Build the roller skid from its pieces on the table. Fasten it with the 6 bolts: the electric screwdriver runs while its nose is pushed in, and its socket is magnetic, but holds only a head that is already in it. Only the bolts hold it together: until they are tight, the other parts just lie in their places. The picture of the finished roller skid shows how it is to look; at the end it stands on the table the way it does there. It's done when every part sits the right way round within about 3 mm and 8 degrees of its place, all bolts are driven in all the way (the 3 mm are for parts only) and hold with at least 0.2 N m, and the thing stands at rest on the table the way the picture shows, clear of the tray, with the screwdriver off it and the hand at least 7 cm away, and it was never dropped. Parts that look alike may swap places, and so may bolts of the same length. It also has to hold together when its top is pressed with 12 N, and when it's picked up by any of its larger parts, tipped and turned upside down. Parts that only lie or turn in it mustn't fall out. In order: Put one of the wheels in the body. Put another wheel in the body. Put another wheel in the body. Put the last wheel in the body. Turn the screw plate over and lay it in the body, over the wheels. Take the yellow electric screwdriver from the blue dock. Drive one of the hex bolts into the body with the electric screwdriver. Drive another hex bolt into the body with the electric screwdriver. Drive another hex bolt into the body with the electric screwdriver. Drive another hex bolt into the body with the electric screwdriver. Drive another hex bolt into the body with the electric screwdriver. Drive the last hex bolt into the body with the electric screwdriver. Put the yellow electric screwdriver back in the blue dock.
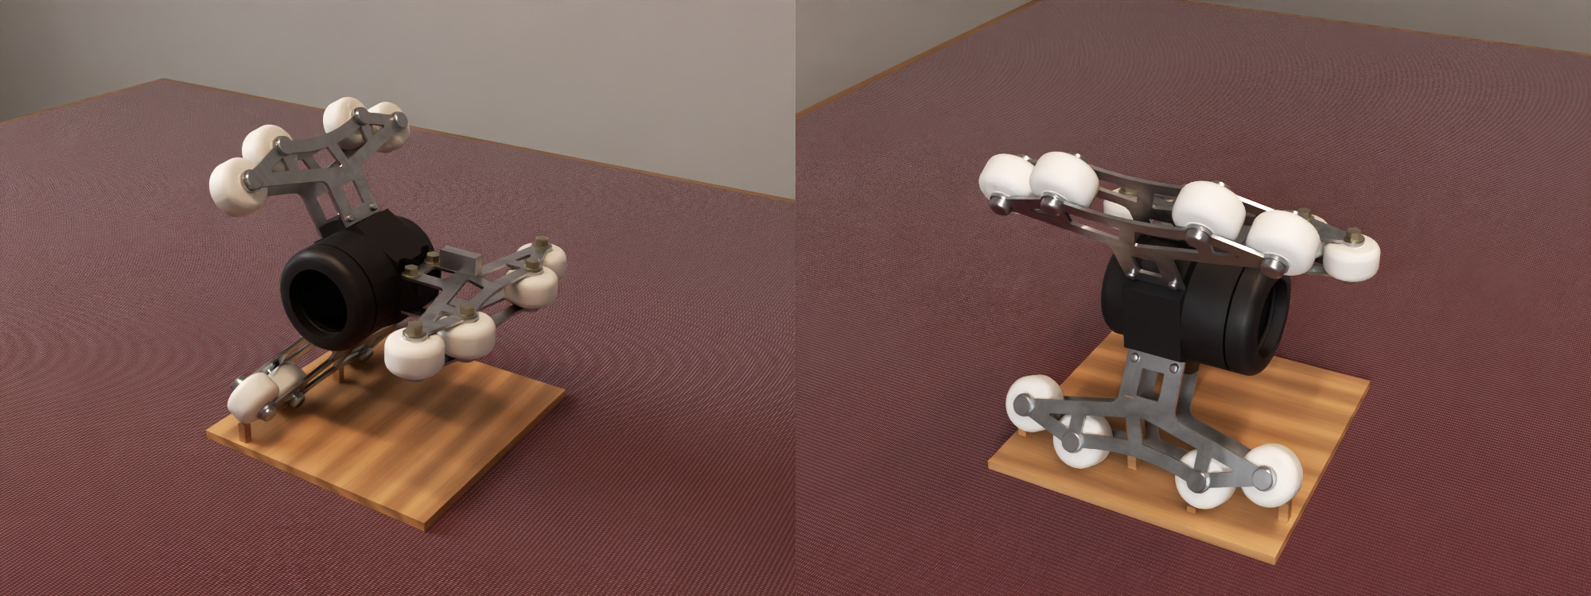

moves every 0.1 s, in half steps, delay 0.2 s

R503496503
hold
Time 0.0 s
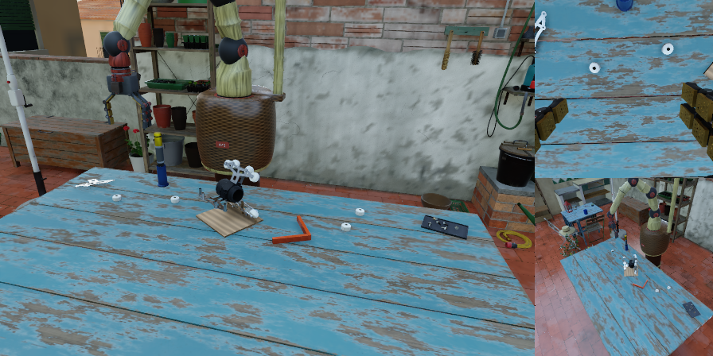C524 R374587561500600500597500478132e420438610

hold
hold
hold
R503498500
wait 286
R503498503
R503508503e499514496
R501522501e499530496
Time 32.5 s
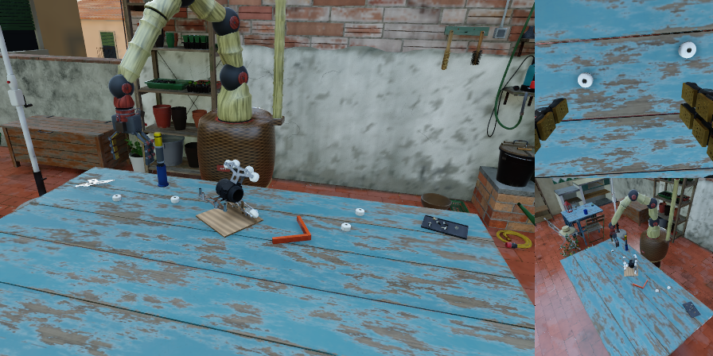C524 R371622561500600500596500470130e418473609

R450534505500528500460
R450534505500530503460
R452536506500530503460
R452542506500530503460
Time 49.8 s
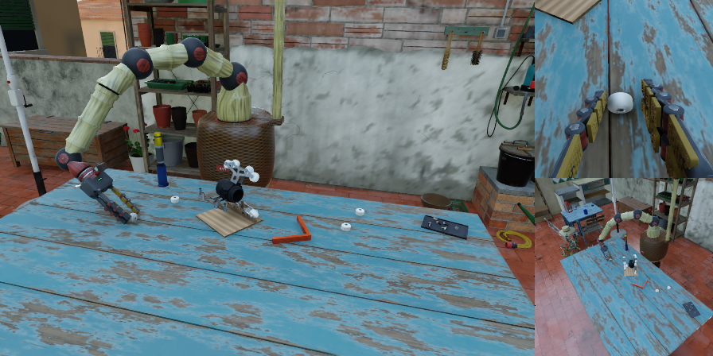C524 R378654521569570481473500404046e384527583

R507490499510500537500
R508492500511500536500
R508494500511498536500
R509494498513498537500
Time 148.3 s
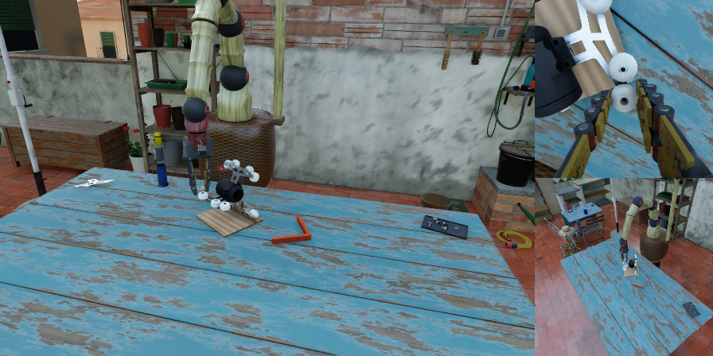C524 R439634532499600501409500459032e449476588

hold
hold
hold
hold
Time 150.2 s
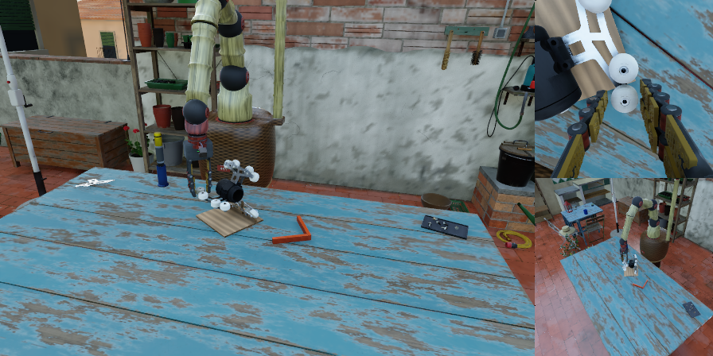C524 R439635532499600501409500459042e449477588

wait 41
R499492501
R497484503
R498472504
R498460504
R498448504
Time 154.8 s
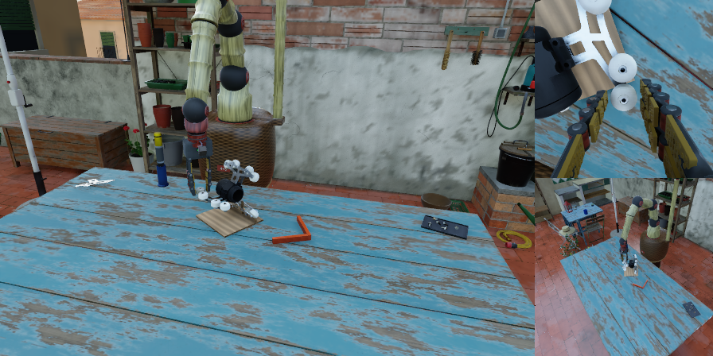C524 R439633532499600501409500459042e449475590

R500438503
R501442501
R500456500
R499474501
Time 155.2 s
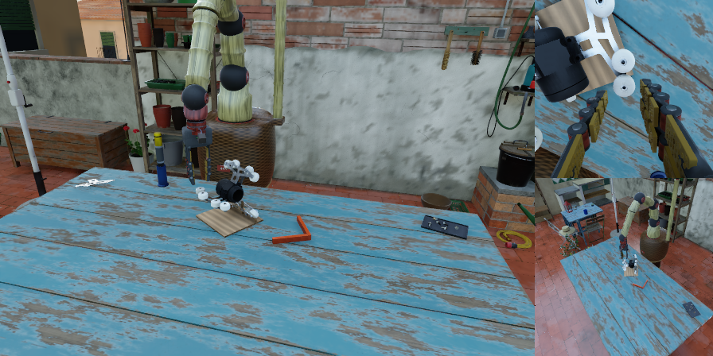C524 R439621533499600501409499459042e451468597

R499488501
hold
hold
hold
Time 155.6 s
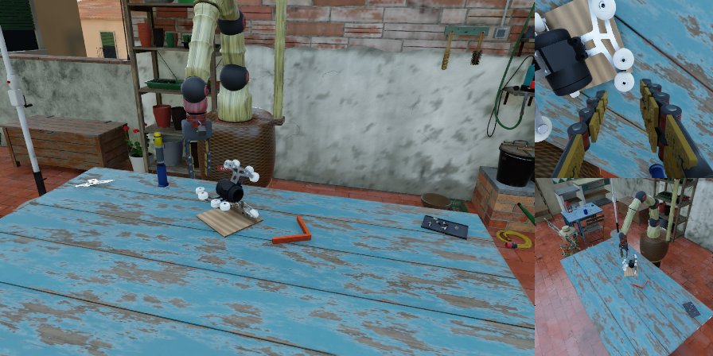C524 R439618532499600501409500459042e451467599

hold
B499496500
B497488500
B496480500
B494472500
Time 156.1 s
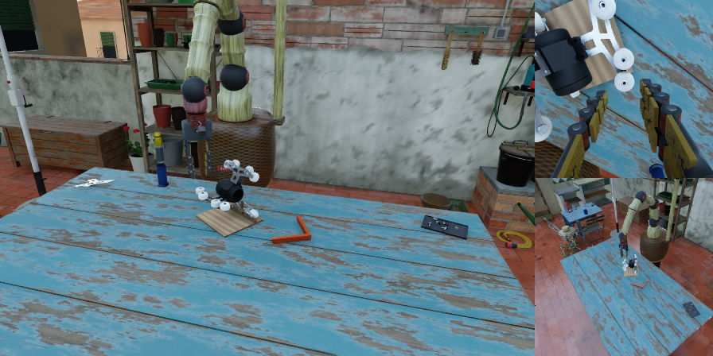C524 R438618533499600502409499459042e449467600

B492465500
B491458500
B490452499
B488447499
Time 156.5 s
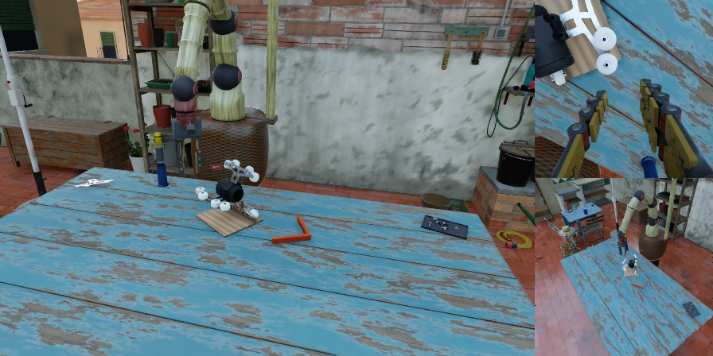C524 R425618539499600502409500459042e435467607

B487444500
B487440500
B487438499
B486438499
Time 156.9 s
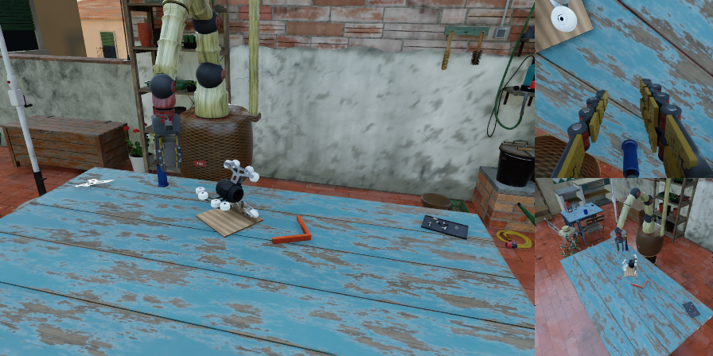C524 R404618550499600502409500459042e413467617

B486438500
B487440500
B488443500
B488446499
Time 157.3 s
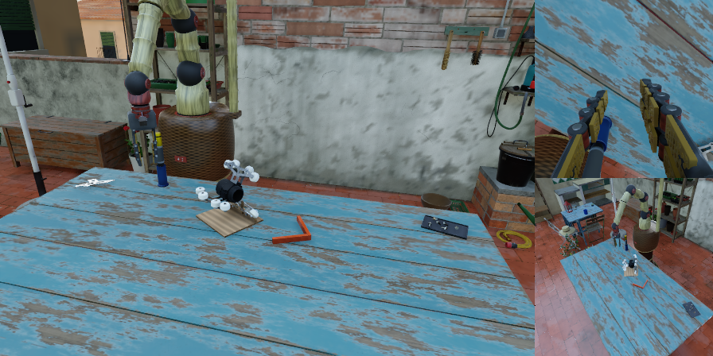C524 R379618562499600501409500459042e388467629

B489451499
B490457500
R501496501 B492464500
B494471500
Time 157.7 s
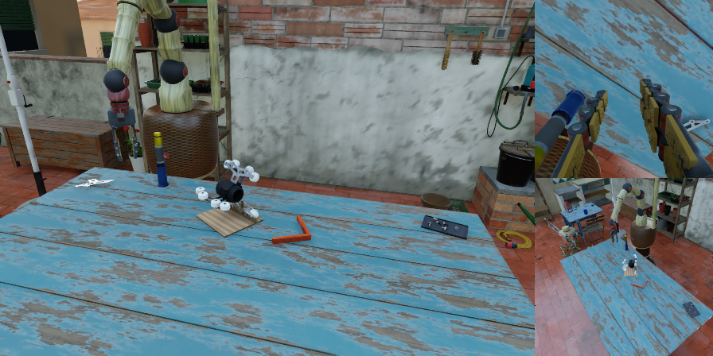C524 R357618572499600501409500460042e369467639

B496479500
B497487500
hold
hold
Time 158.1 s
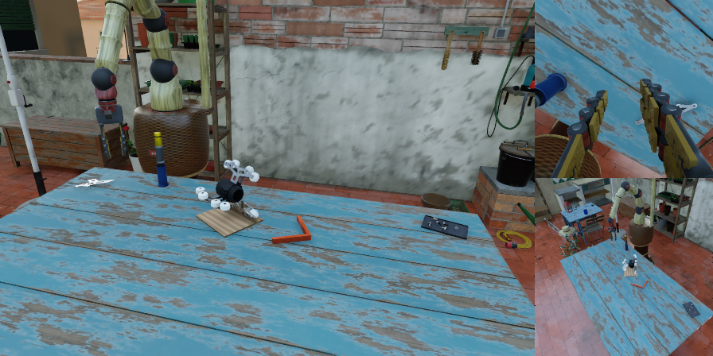C524 R347618577499600501409500460042e360467643

hold
hold
hold
hold
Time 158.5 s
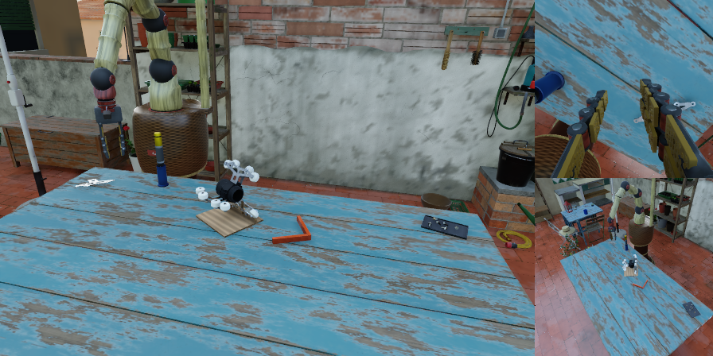C524 R347618577499600502409500460042e359467644

hold
hold
hold
hold
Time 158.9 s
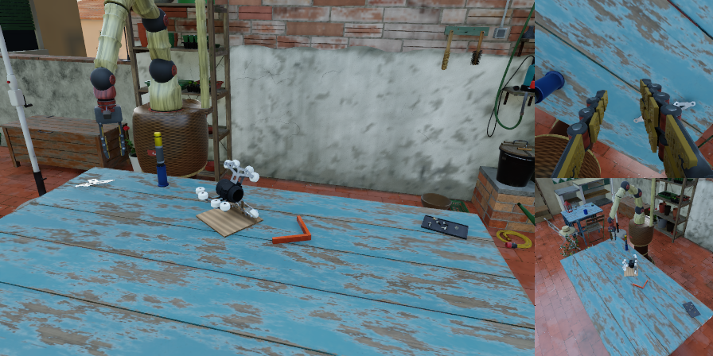C524 R347618577499600502409500460042e359467644

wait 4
R497498503500500497475
R494498503503498494500
R480500502505494490500
R460506501506492483500
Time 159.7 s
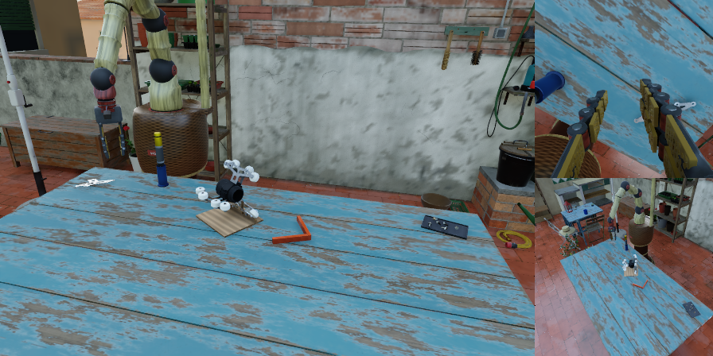C524 R347618577500600502409501459042e359467643

R442512499509490478500
R431516499512488475500
R428518498514486474500
R431520501515486472500
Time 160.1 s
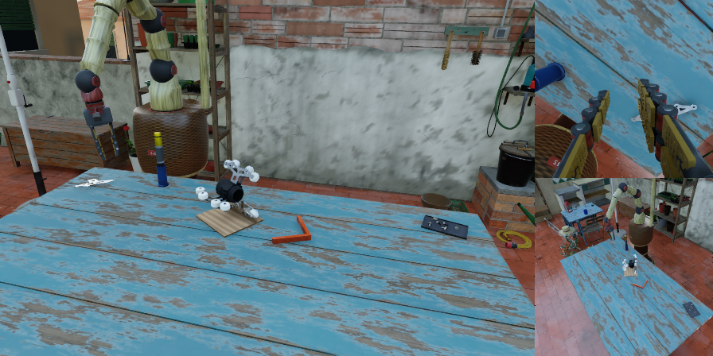C524 R338620577513599509413516454028e347473636

R433522501515488472500
R435522500517488474500
R434524499518486475500
R432528497518486475500
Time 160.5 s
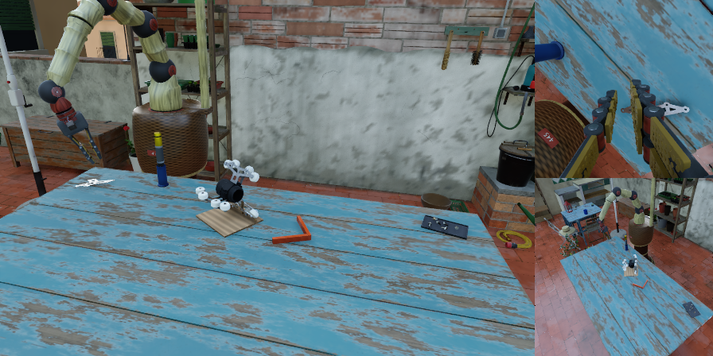C524 R323626577532592523423540449017e331487626

R434530496518486475500
R435532494519486477500
R436536496518486478500
R443542498518488481500
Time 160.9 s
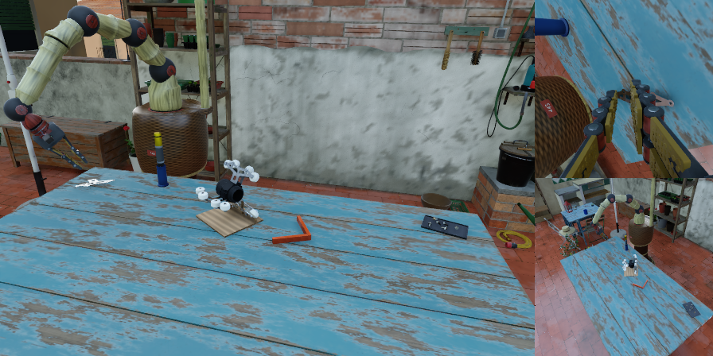C524 R308632575546580539439561449017e316509615

R449544501518490484500
R459550503515490486500
R469554502513492488500
R484546501509494492500
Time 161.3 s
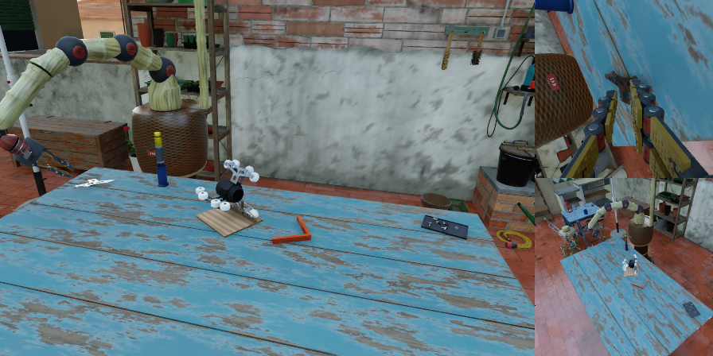C524 R295642574553566553453575454017e306537609

R499532501
R506516500
R504510502501500501500
R501506501
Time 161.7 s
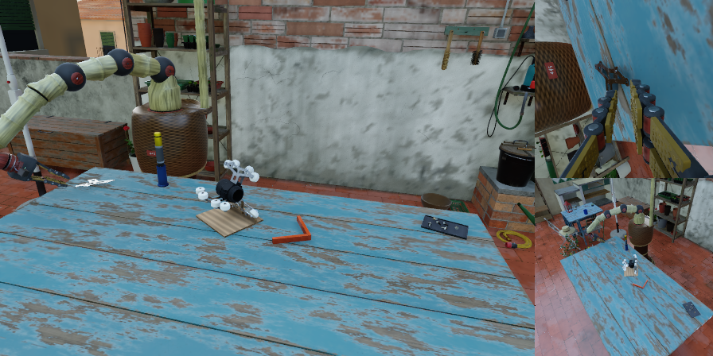C524 R291651574555560559459580457017e305551608

R501504501
hold
hold
hold
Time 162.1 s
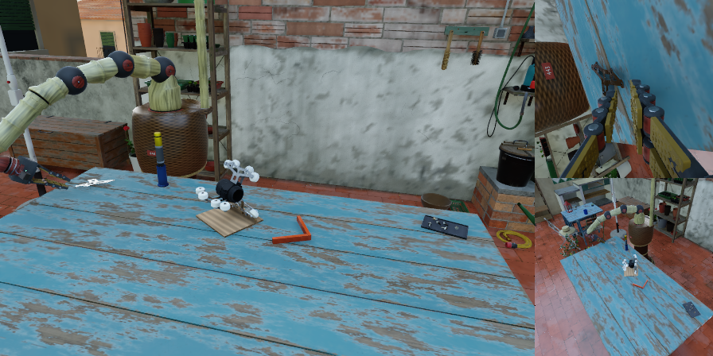C524 R291653574555559559459580457017e305554608

hold
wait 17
R508502506
R512508510
R516514512500502500500
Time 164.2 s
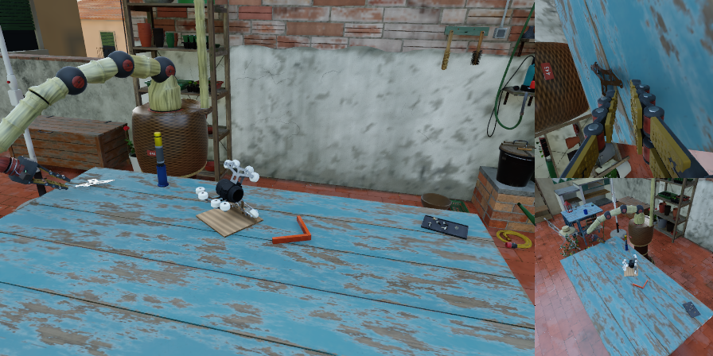C524 R291653574554560559458580457017e305553608

R521518514
R522516515499502501500
R518508513
R515500513
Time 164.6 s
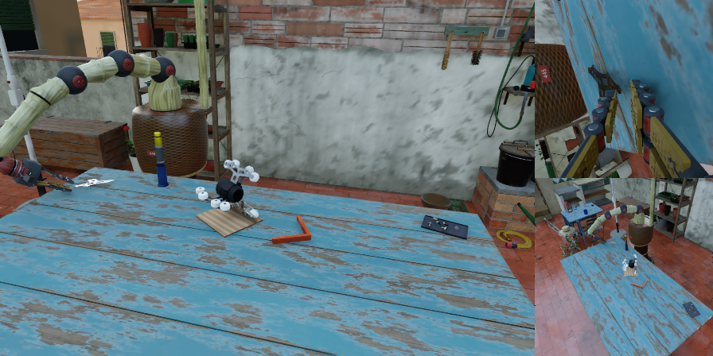C524 R295657577555559559458580458017e305552608

R516500515
R515498513
R515498513
R511496512
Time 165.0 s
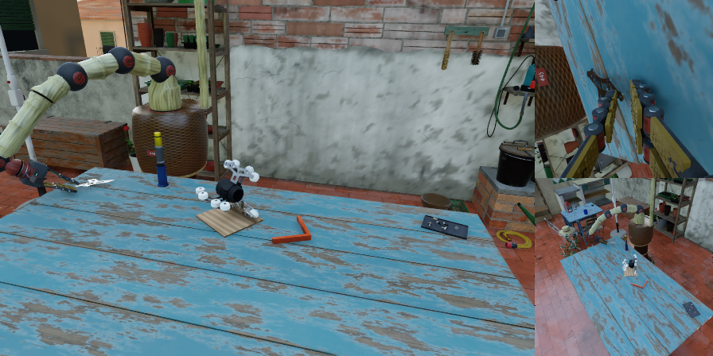C524 R298658579555560558458580457017e306548608

R508496509
R505496506
hold
hold
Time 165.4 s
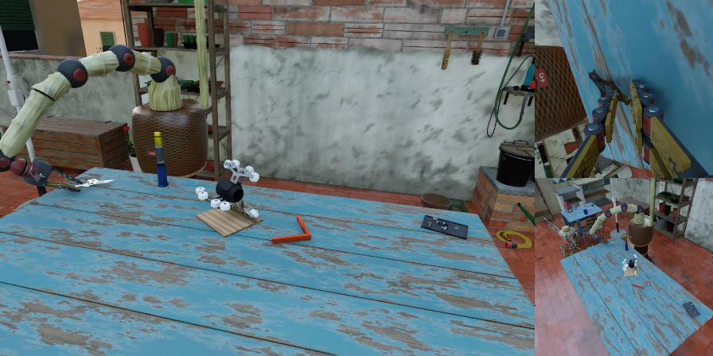C524 R300659581555560558458580457017e307546608

R503498503500500500483
hold
hold
hold
hold
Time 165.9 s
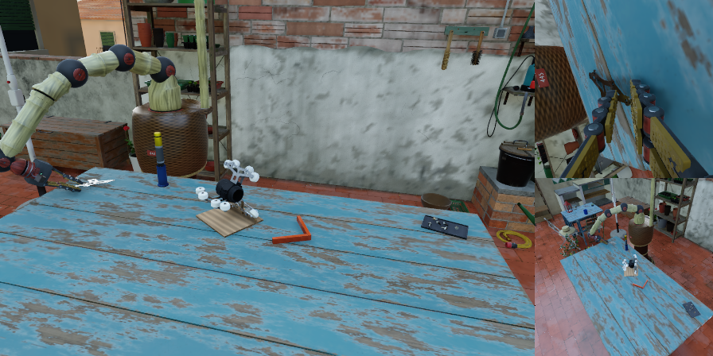C524 R300659581555560558458580457013e307547608

hold
hold
hold
hold
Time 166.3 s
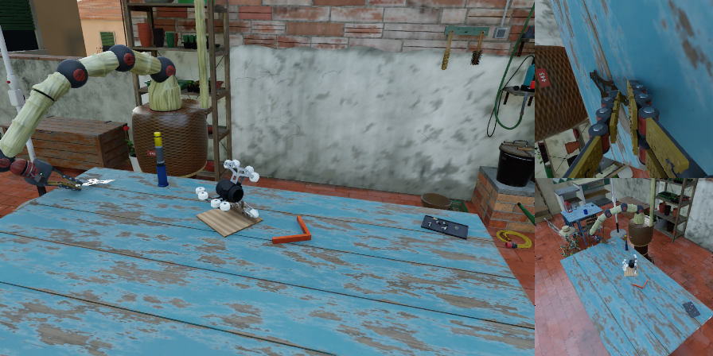C524 R300658581556559558458581458009e306547608

hold
hold
hold
hold
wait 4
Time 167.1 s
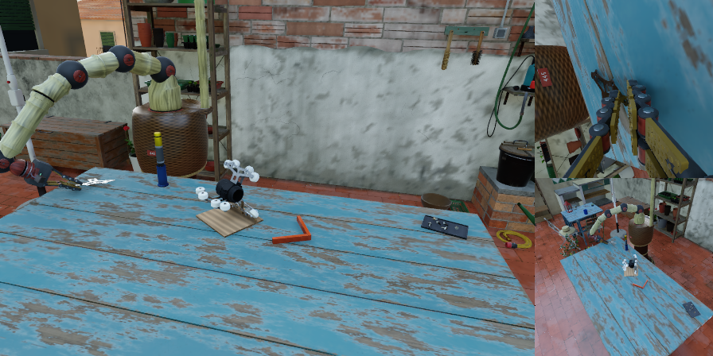C524 R300658581556559559459581458009e306548608

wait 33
R503496500
R506488503
R508476506
R508462509
R508450509
R507440507
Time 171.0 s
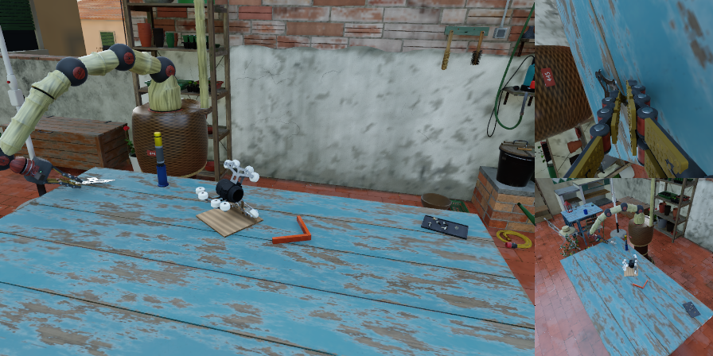C524 R301654582556559559459581458006e307542609

R507432505
R507430505497498500500
R507434505495496494500
R504446504488492484500
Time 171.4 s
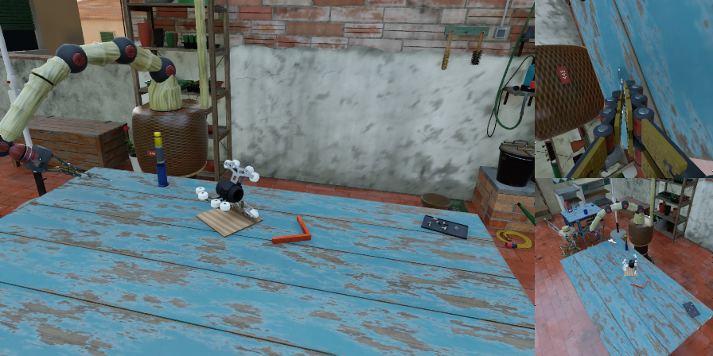C524 R302641583555560558459580457001e309529611

R503462503481488477500
R501476501478488474500
R501484501478486474500
R503490503476486474500
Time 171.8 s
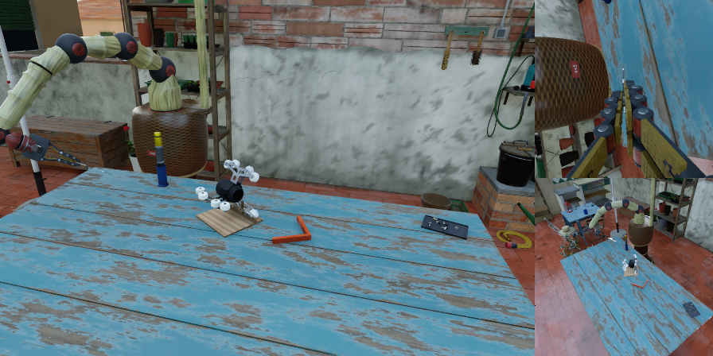C524 R303632583560558555474579444001e308524613

R504494502474488475500
R503496503474488478500
R503496503474488478500
R501498501474488478500
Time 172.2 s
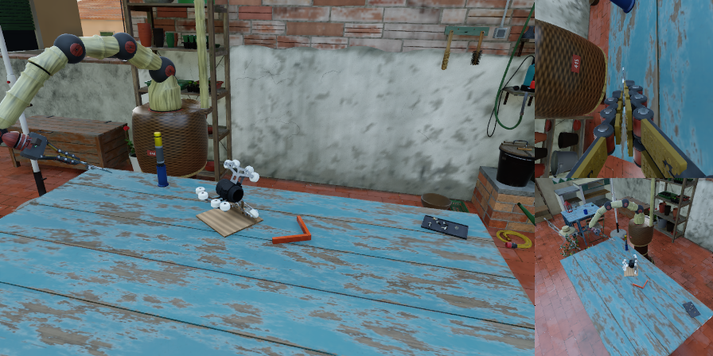C524 R303631583566556551495570429001e305524615

R503500500474488478500
R501502501471488478500
R501502501471488478500
R501500501473490479500
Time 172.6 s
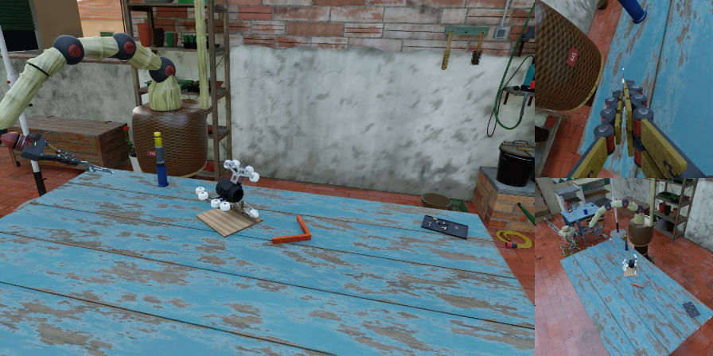C524 R303632583571554546514553416001e303526616

R501502501471490480500
R501502501470490482500
R501504501470490482500
R503504500470490482500
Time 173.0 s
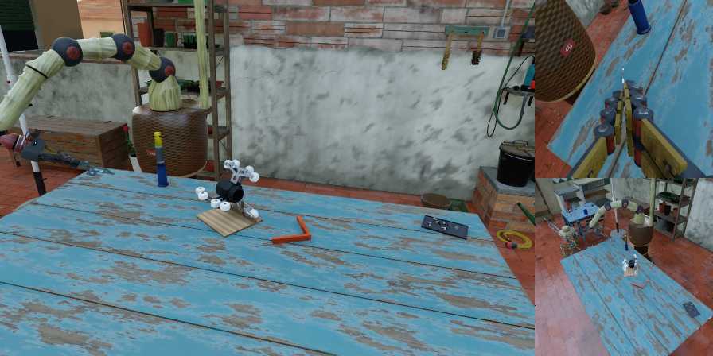C524 R303632584576552540527531409001e301528618

R504504502470490482500
R504504502470490482500e494528505
R503504500468490483500
R503504503468490483500
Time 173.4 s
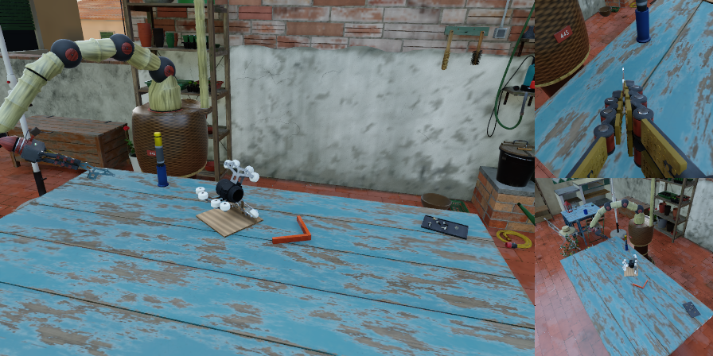C524 R303634583580549534537504407001e299530619

R500500500467492484500
R503508503468492486500
R501508501468492486500
R503506500467492487500
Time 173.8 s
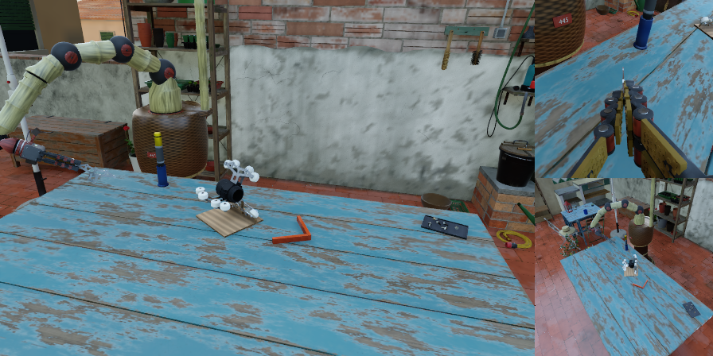C524 R303635584584547528542477412001e297533621

R501506501467492487500
R501506501467492487500
R503508503467492487500
R504508502465492489500
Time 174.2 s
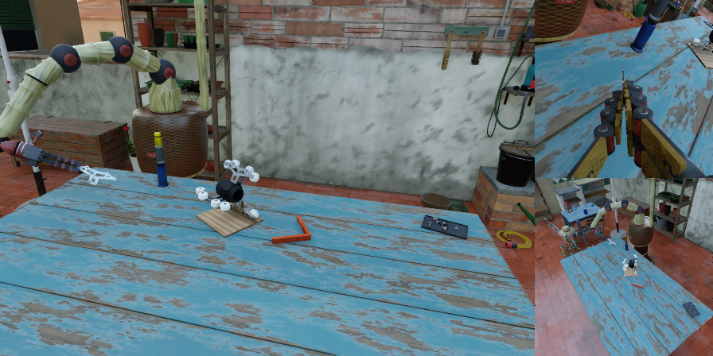C524 R303637584587544522544452424001e295535623

R503508500465494489500
R501508501464494490500
R501508501464494490500
R503508500465494491500
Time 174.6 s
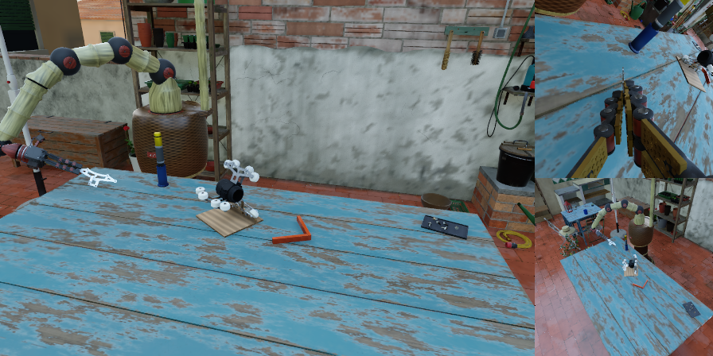C524 R303640584590541515542430443001e293538625

R503510500465494491500
R504510502463494493500
R503512503463494493500
R501512501465496494500
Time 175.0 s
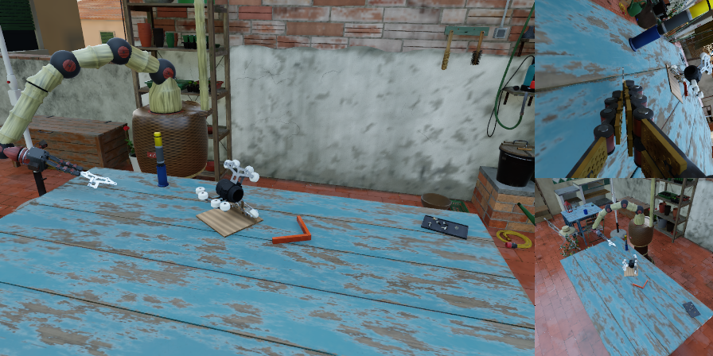C524 R303643585592538509539414466001e292541626

R501514501465496494500
R501512501463496496500
R501514501466496496500
R497516500480498499500
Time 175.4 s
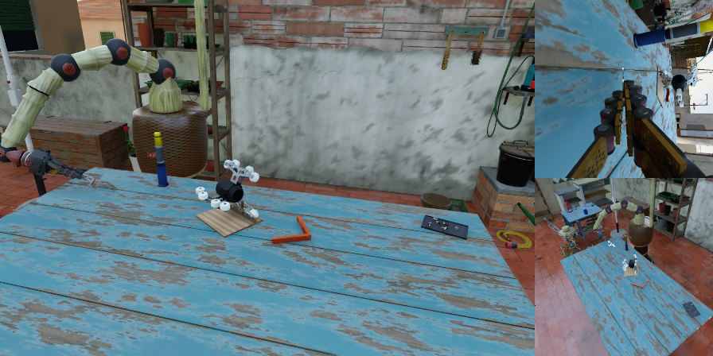C524 R303646585594535503535407492001e290545628

R497520500494500500500e499540501
R496520501
R498522504
R499522501
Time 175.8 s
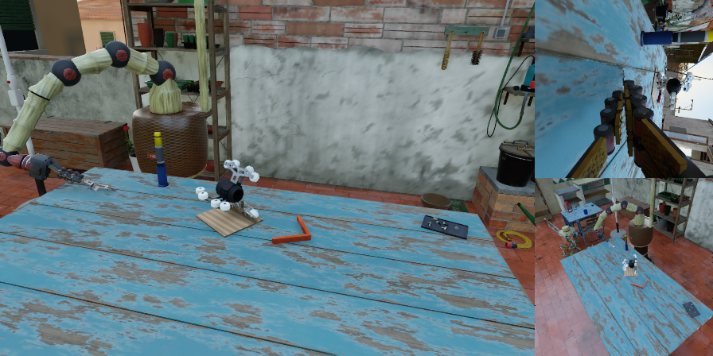C524 R302651585595533500533405500002e289551629

R499526501
R501522501
R501518501
R504512502
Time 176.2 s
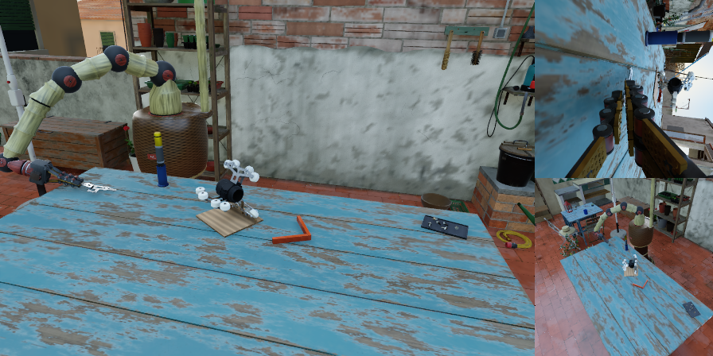C524 R300656585595532500532405501003e288557629

R504508502
hold
hold
hold
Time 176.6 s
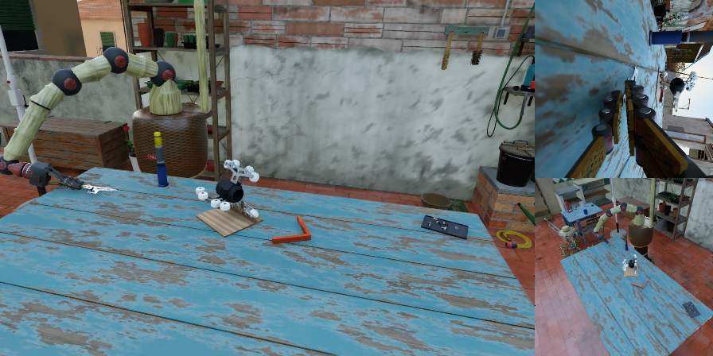C524 R300658585595532500532405501004e288559629

hold
R504500502500500506514
R504500502500500506503
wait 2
R504496502
hold
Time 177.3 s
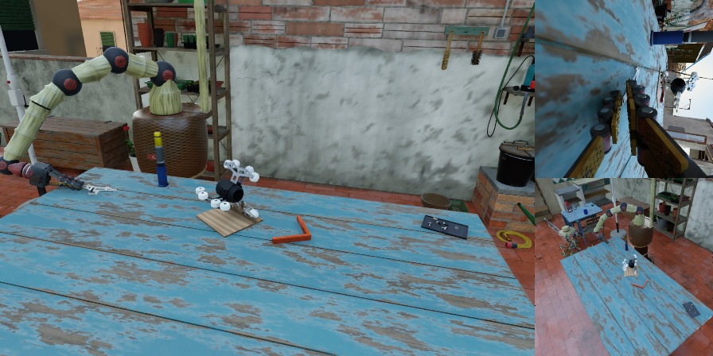C524 R300658585594533500533406501009e288558629

hold
hold
hold
hold
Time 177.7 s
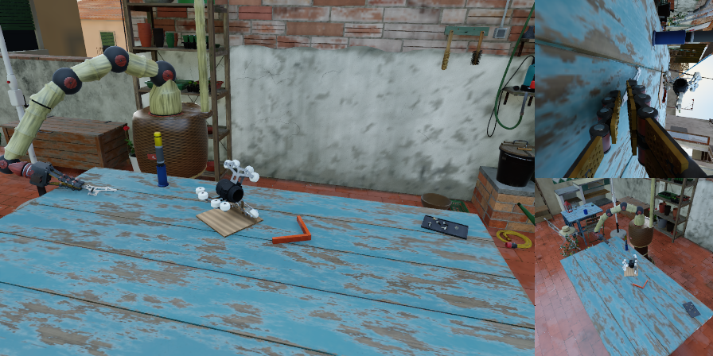C524 R300658585594534500534406501008e288558629

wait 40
R500496503
R496498504
R487498504
R480496502500500500516
R473494500500500503500
R472492499500500508500
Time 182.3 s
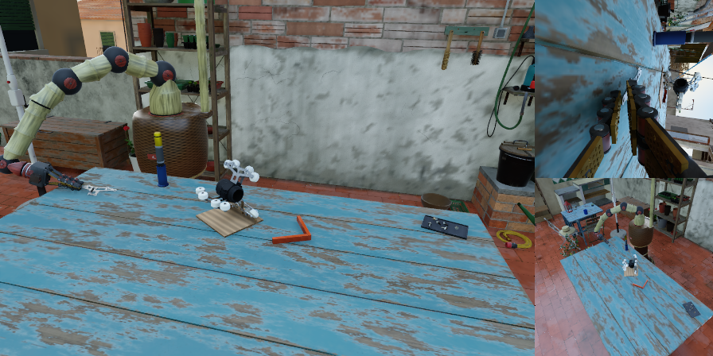C524 R298658585594534500534406501008e287559630

R485484498499500520500
R500474497500500530500
R513466493500500535500
R520468495501500537500
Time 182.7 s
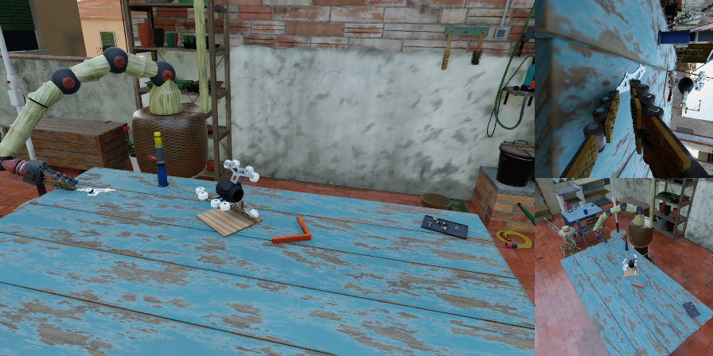C524 R293657585590543500543410501024e288550630

R526468495501500537500
R527468497500498535500
R528470496500498535500
R528472496500500535500
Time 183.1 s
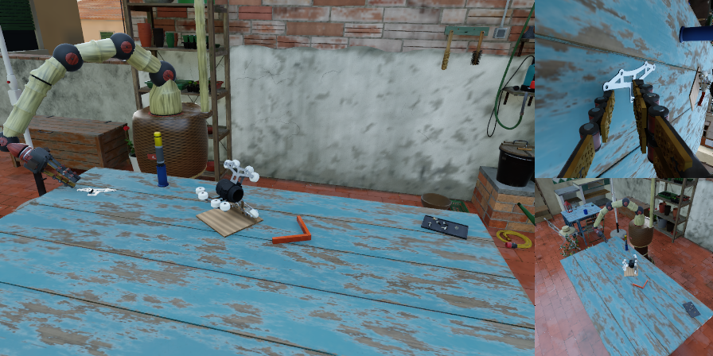C524 R298651583576566500566424501024e298526631

R528472496500500535500
R528474496501498537500
R528474496501500537500
R530474494500500535500
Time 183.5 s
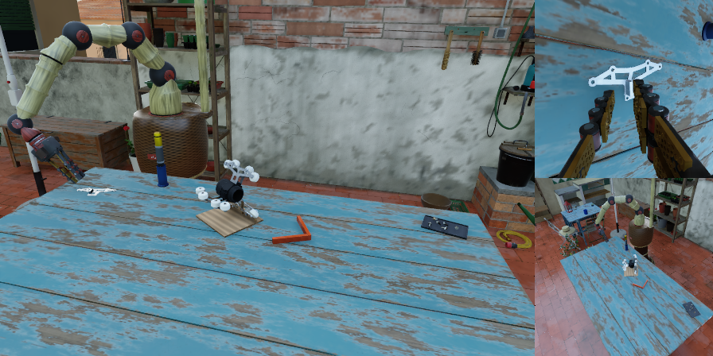C524 R304646582555583500583445501024e312507632

R531476496501500534500
R533480494501500534500
R534482493501500534500
R536484494501500534500
